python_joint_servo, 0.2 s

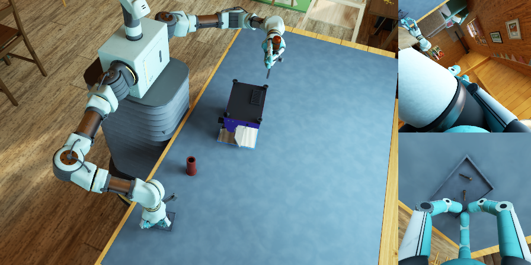R joints 106 84 -126 103 -117 83 -123, 363 -526 783, 0 -1 -100, 46 -89 0, 12, tips 0 -14 133, 12 7 133, -12 7 133. L joints 75 49 -55 92 -49 51 19, 575 112 1168, 23 -97 0, 97 23 1, 22, tips 0 -21 139, 13 -11 154, -16 -9 156. Torso joints 293. Base. Camera 718 -947 2034, -24 57 -79, 92 40 1
right.servo_j([1.847, 1.472, -2.194, 1.792, -2.048, 1.455, -2.149])
right.gripper.move(0.012)
right.move_thumb(0.000, -0.014, 0.133)
right.move_index(0.012, 0.007, 0.133)
right.move_middle(-0.012, 0.007, 0.133)
left.servo_j([1.303, 0.858, -0.968, 1.604, -0.856, 0.894, 0.336])
left.gripper.move(0.022)
left.move_thumb(0.000, -0.021, 0.139)
left.move_index(0.013, -0.011, 0.154)
left.move_middle(-0.016, -0.009, 0.156)
torso.move(0.293)
base.move(0.000, 0.000, 0.000)

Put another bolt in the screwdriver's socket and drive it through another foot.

right.servo_j([1.799, 1.439, -2.204, 1.781, -2.026, 1.382, -2.139])
right.gripper.move(0.011)
left.servo_j([1.311, 0.860, -0.974, 1.605, -0.861, 0.896, 0.344])
left.gripper.move(0.027)
left.move_thumb(0.004, -0.035, 0.127)
left.move_index(0.015, -0.005, 0.154)
left.move_middle(-0.014, 0.000, 0.154)
